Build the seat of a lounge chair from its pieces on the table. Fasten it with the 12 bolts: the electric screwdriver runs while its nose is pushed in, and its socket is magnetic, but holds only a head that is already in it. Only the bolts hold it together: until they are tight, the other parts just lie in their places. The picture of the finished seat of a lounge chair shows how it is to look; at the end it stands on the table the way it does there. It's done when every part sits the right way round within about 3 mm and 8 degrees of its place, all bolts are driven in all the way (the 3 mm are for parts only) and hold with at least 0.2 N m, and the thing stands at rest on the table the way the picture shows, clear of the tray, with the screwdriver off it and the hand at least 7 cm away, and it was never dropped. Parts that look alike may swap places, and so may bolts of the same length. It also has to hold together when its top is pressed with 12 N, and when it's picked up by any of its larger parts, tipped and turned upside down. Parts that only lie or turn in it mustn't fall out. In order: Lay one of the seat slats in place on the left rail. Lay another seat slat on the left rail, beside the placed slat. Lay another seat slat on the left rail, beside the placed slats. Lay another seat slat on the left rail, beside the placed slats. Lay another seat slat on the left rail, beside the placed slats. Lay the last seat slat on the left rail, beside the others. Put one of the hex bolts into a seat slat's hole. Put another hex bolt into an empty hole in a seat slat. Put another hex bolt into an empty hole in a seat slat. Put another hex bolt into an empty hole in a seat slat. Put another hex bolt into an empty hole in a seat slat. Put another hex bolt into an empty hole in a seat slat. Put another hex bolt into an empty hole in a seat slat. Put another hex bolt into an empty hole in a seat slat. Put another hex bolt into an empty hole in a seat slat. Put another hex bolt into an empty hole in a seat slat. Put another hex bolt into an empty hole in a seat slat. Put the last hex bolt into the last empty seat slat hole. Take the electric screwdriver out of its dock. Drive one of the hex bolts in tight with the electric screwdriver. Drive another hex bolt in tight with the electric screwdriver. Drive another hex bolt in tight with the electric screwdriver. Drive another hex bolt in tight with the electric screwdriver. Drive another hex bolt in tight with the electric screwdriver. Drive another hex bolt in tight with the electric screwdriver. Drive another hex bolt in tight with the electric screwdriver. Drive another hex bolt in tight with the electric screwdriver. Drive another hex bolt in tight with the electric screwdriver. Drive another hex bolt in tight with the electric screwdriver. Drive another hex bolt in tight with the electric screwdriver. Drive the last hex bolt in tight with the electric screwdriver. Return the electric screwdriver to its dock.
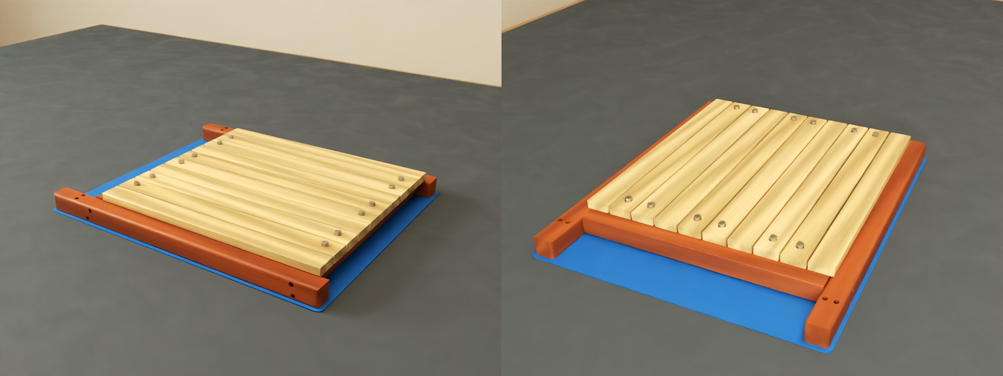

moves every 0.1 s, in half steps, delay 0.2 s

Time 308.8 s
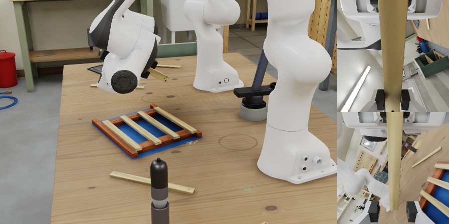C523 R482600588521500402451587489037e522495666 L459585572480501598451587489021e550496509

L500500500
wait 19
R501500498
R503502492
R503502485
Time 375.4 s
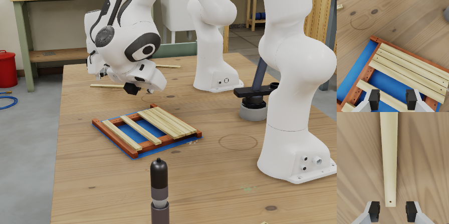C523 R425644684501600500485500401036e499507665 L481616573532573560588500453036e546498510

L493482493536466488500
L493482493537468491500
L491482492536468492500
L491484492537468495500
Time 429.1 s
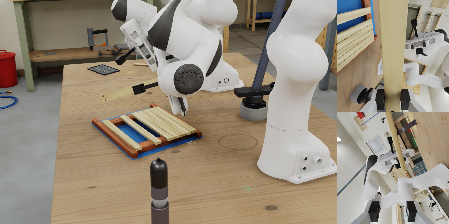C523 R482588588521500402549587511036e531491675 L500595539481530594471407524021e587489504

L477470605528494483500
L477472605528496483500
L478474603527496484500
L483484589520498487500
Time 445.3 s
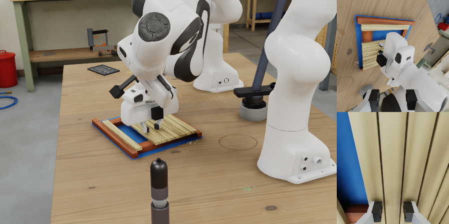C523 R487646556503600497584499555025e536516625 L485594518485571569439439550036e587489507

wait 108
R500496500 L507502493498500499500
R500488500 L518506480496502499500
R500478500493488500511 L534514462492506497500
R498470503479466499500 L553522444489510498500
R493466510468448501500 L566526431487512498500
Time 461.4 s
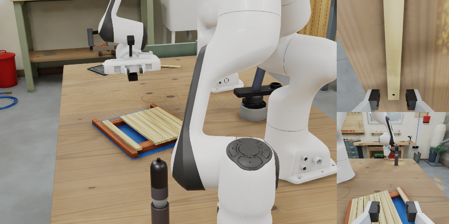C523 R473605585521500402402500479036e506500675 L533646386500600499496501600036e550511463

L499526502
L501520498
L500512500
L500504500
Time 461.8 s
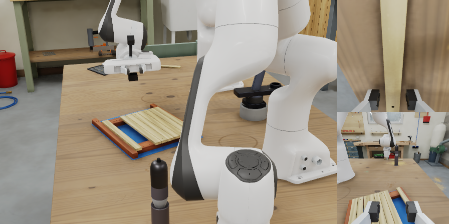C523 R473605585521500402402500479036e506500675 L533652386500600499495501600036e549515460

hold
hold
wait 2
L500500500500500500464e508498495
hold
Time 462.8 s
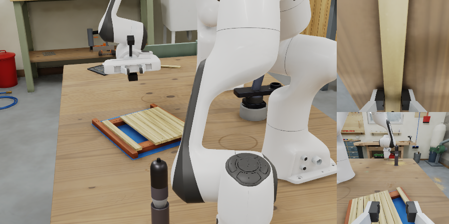C523 R473605585521500402402500479036e506500675 L533653386500600499495501600021e549515459

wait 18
L500492500
L499482502
L501464503501496496500
L501446506501492491500
L503424514502486487500
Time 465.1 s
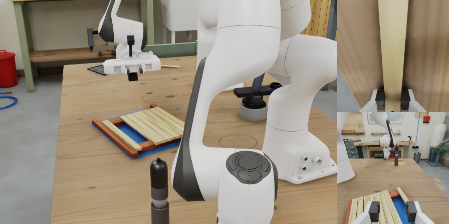C523 R473605585521500402402500479036e506500675 L533651386500600499495501600021e550514460

L507410526502480482500
L514408545504478479500
L518414564505478477500
L521428581507478478500
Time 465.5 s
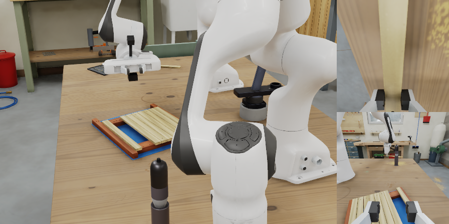C523 R473605585521500402402500479036e506500675 L534637389508600500486501599021e551506470

L524440592507476478500
L528452600509476479500
L529460602510478478500
L528470604511478479500
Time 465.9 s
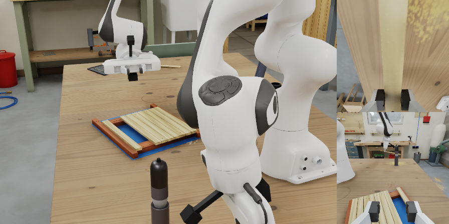C523 R473605585521500402402500479036e506500675 L538622405522597506470501595021e562495484

L527476606511476479500
L527476608513476480500
L527476608513478480500
L527474608514478483500
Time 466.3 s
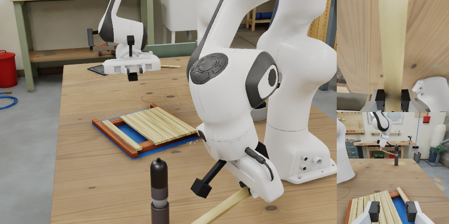C523 R473605585521500402402500479036e506500675 L543615426533593516454501589021e579490493

L526476610514476483500
L526476610515476484500
L524478609516476482500
L518476607518476483500
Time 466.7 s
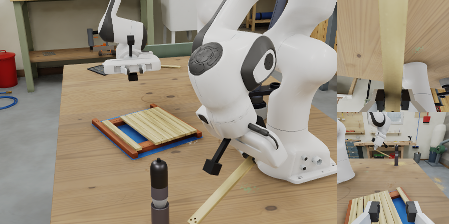C523 R473605585521500402402500479036e506500675 L549610448541587529440501580021e593490500

L513474609518476483500
L506474609519478486500
L496474609519478486500
L484474609520476487500
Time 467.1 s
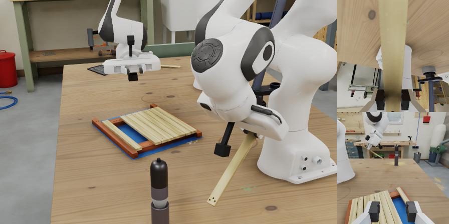C523 R473605585521500402402500479036e506500675 L553606471544578545428501569021e604492506

L473472607520476487500
L459470602519476489500
L447468597521476490500
L434468591523474491500
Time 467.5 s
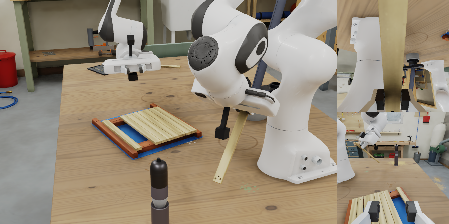C523 R473605585521500402402500479036e506500675 L550601493542568560418501557021e611493509

L427470583523474491500
L420472579522474493500
L416472577522474493500
L418474575522474493500
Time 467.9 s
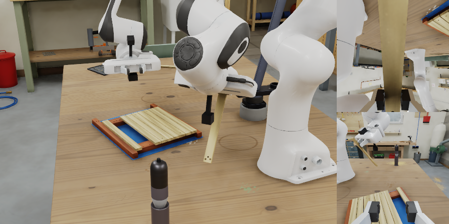C523 R473605585521500402402500479036e506500675 L537595512536556575409501542021e607492506

L419474573522474495500
L418474575524474496500
L415472576523474498500
L415474579521476497500
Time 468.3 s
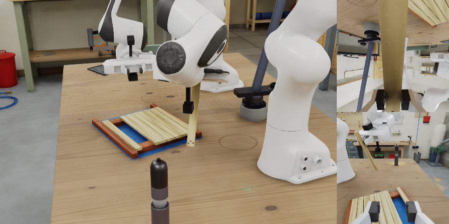C523 R473605585521500402402500479036e506500675 L521589528524542587404501526021e597490503

L418474578521474497500
L419478576523474498500
L418478575523474501500
L418478575523474501500
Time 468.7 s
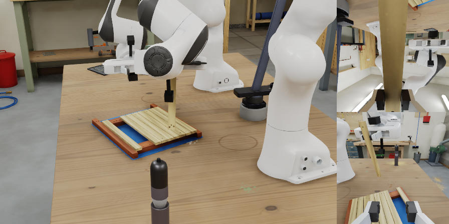C523 R473605585521500402402500479036e506500675 L504584544510529595401501510021e587489504

L418478575523474501500
L422478576521474501500
L429478576519476503500
L451484568515480503500
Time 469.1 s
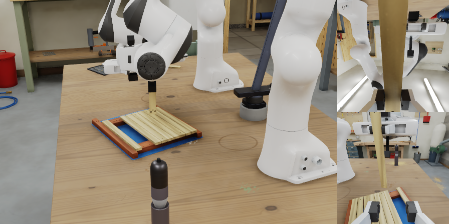C523 R473605585521500402402500479036e506500675 L487580559494513599400500493021e576489506

L473494559511488502500
L488498545506492502500
L494500532503496499500
L495500516
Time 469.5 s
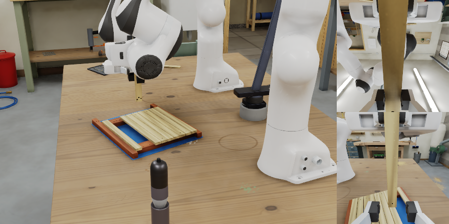C523 R473605585521500402402500479036e506500675 L476576573481502598402500481021e569490510

hold
hold
hold
hold
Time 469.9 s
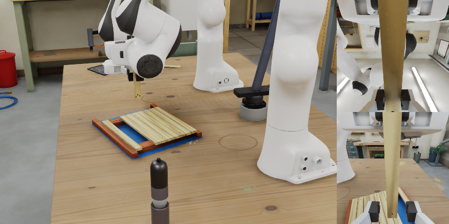C523 R473605585521500402402500479036e506500675 L475577577479501598402500479021e568491512

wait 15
R501504496
R503506488
R507508478
R508506469
R508506469
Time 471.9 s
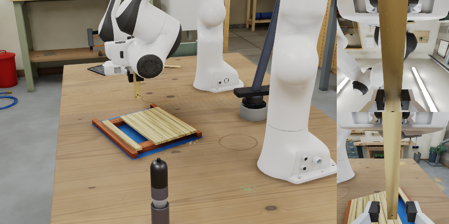C523 R473606584521500402402500479036e505501674 L475577577479501598402500479021e568490512

R506502473
R504500483
R501500491
hold
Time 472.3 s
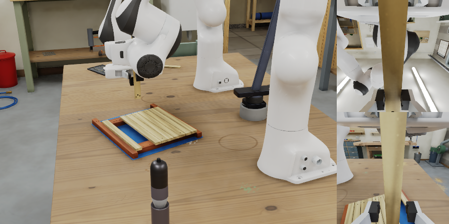C523 R475607578521500402402500479036e503502672 L475577578479501598402500479021e568490512

hold
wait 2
R500498500500500500464
hold
hold
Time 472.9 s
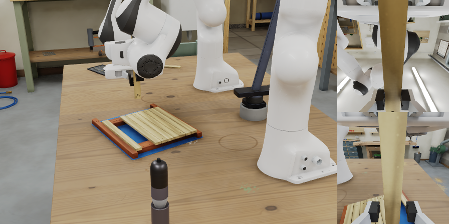C523 R475607577521500402402500479036e503502672 L475577577479501598402500479021e568490512

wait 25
L500500500500500500515
hold
hold
hold
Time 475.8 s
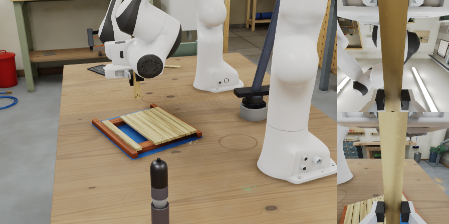C523 R475606577521500402402500479021e503502672 L475577577479501598402500479021e568490512

hold
L502500489
L505498477
L508498455496500499500
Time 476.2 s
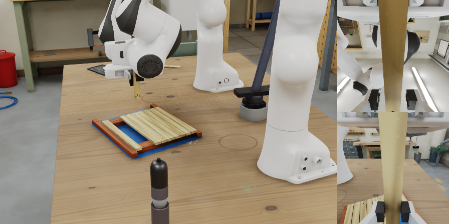C523 R475606577521500402402500479021e503502672 L475577577479501598402500479036e568490512

R500502500 L513500437489502498500
R499506497506498502500 L514514416474500495500
R499512494515496503500 L516528406462500492500
R495520492529494507500 L514534397456500490500
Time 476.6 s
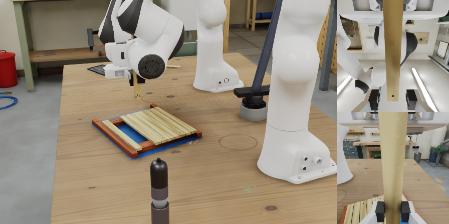C523 R475607577521500402402500479021e503502672 L477577569479505598402500479036e572490509

R492530490538492511500 L517540394454500489500
R492534487545490512500 L515540393452500490500
R494534487545490512500 L512542393452502490500
R492532487546490513500 L511538395452502490500
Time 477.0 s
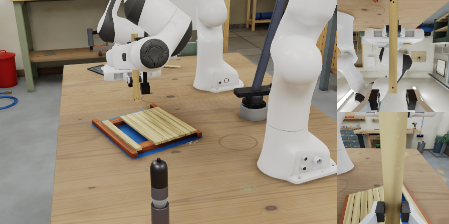C523 R474611576525518405403500475021e506501670 L480583548480533592402500479036e581489506

R490532489547490516500 L513536399453500491500e519500493
R490534489546490518500 L513530418461500494500
R492534487546490518500 L509524442473500494500
R490534486546490518500 L504514469485500497500
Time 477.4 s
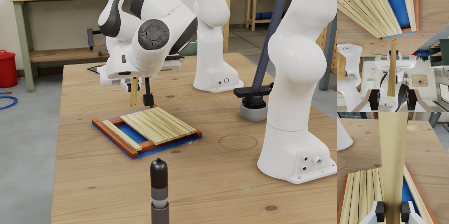C523 R472618573529549418406501467021e509501665 L483591527484562577402500480036e586489505

R490534486545488520500
R489536491543488521500
R490534489542490523500
R492534490542490523500 L500500500
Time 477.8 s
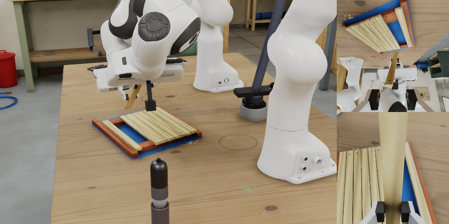C523 R470625571527576441409501460021e509503659 L485594519485571569402500479036e587489505

R492534490541490525500
R491534492541490525500
R491534492541488525500
R492532495539488525500
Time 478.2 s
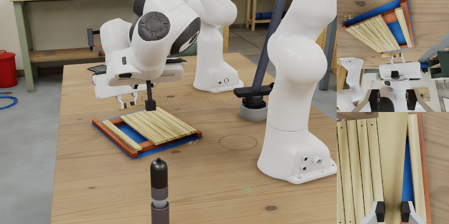C523 R467632569518593468412501453021e511506650 L485594519486571569402500480036e587489505

R494534498535490523500
R497530501522494514500
R499524502510498507500
R499514502
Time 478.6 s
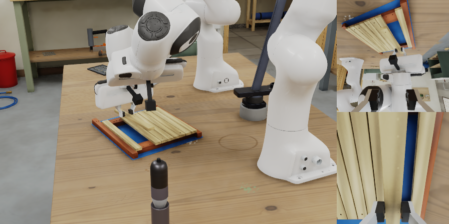C523 R466638567503600495416500446021e515510639 L485594519486571569402500480036e587489505

R503506499
R502502501
hold
hold
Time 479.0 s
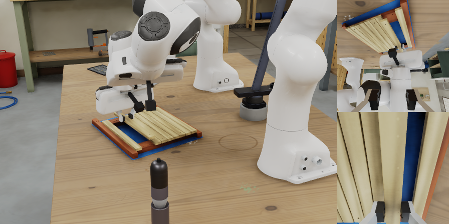C523 R466642567500600499416500445021e516512636 L485594519486571569402500480036e587489505

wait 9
R500502500
R498508499
R497514501
R497518501
R498516499
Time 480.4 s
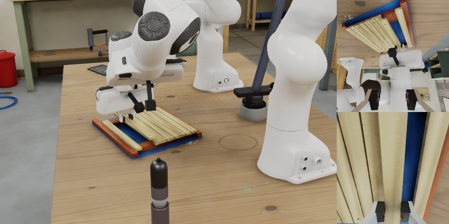C523 R466643568500600500416500445021e515512636 L485594519486571569402500480036e587489505

R500512500
R500508500
R500504500
hold
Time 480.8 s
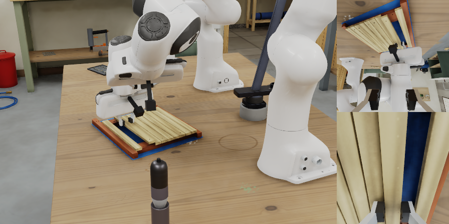C523 R465646568500600500416500445021e514514635 L485594519486571569402500480036e587489505

hold
hold
Re490500508
hold
hold
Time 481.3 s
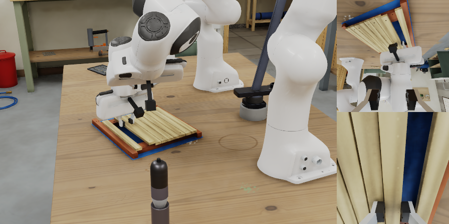C523 R465646568500600500416500445021e514515634 L485594519486571569402500480036e587489505

hold
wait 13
R500500500500500500515
R500500500500500500504
hold
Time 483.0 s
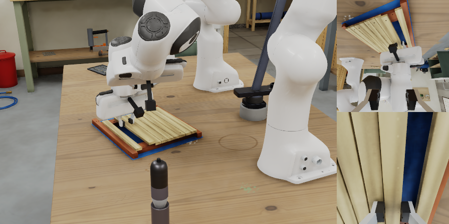C523 R465646568500600500416500445021e513514635 L485594519486571569402500480036e587489505

hold
hold
hold
hold
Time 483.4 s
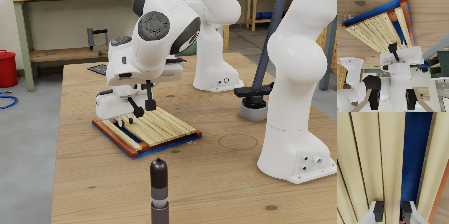C523 R465646568500600500416500445025e513514635 L485594519486571569402500480036e587489505

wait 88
R500498500500500500511
R500492500 L503502499497508508500
R499484502500502500500 L503502499495520518500
R499474521500510500500 L503502499493536533500
R497468546500520500500 L502504501491548547500
R494470575500528500500 L503504502490556556500
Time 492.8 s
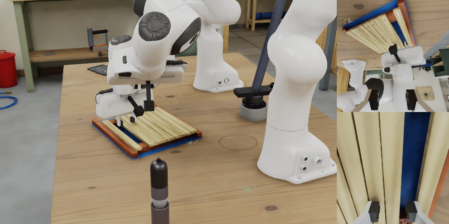C523 R465645568500600499416500446036e513514636 L485594519486572568401493486036e587489505

R492478597500534500500 L503506502488560559500
R490486610500538500500 L503504502487560561500
R492492612501538498500 L503504502488560559500
R493498610501536498500 L503504502488560559500
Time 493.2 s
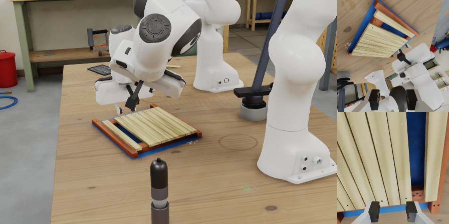C523 R464639582500600499407499462036e516506644 L485595519486571569413458526036e587489504

R492500612501538498500 L505506503488560559500
R493500613501538498500 L506504502488560559500
R493500613501538498500 L503504502486560558500
R492500614501536498500 L502504501486558558500
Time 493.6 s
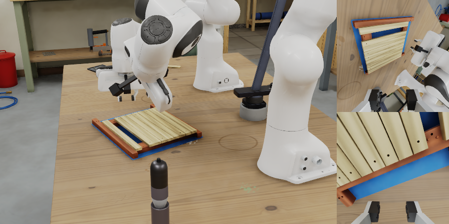C523 R462638605500600499401500489036e518500654 L486596519485571569458433561036e588489502

R491498616503536499500 L503504502488554554500
R491496613503538499500 L503502502492544542500
R493496610501538498500 L502502501493530529500
R490498610500538500500 L500502500497514515500
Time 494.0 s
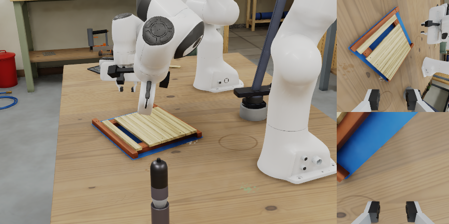C523 R460638629500600499401500516036e520496663 L487597520485571568517434573036e588489501

R490498610502536501500 L500500500499504504500
R492500612503538499500 L500500500500500500500
R492500612501538498500
R494498611500538500500
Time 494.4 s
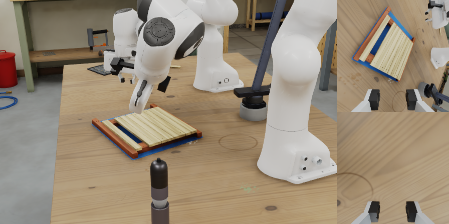C523 R458637652500600499410500543036e521494671 L487597520485571569537440571036e588489501

R499498612500536500500
R506500611503538499500
R509500611503538499500
R516500611502538501500
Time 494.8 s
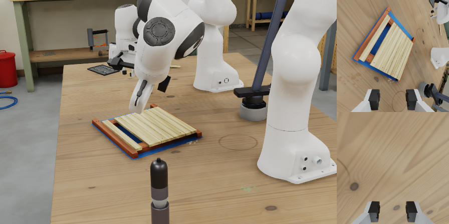C523 R457636675500600499424501565036e521493679 L487597520485571569536440571036e588489501

R525500612500538500500
R534502608501538498500
R539502604501538498500
R549502601503538499500
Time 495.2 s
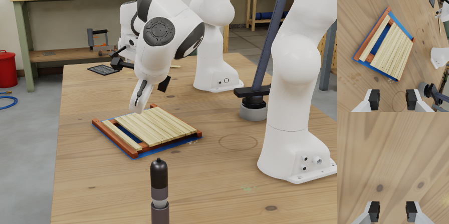C523 R461636699500600499445501584036e523492686 L487597520485571569536440571036e588489501

R555500598502536501500
R560500594500536500500
R562502591501538498500
R566504589501538498500
